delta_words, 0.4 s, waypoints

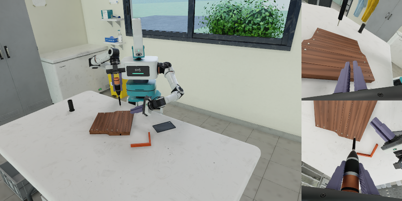R -248 558 1346, 8 85 -52, 99 -2 12, 36. L -173 773 1420, -83 43 35, 8 -53 84, 10. Base. Camera 875, -2 44 90, 100 4 0

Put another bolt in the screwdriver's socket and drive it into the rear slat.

R right 36 down 57 near 58 tipnear 1 close 36 L right 50 down 7 near 1 tipaway 13 ccw 12 tipright 19 open 1 B500500500
